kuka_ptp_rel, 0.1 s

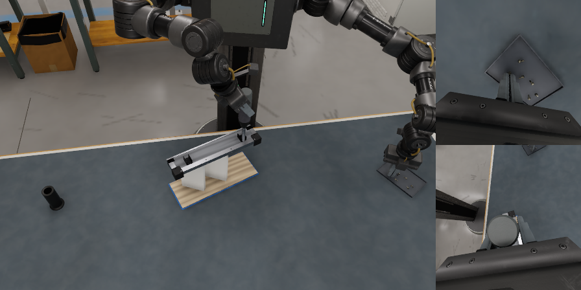R joints 107 8 -92 76 -70 39 49, 521 40 339, -25 46 -85, 87 50 1, 37. L joints 64 63 -78 69 -75 -6 79, 475 586 15, 0 0 -100, 24 97 0, 2. Torso joints 717. Base. Camera 1267 30 1099, -62 -6 -78, -10 99 1

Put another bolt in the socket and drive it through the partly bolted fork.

R: GRIP(27.2)
L: GRIP(0.0)
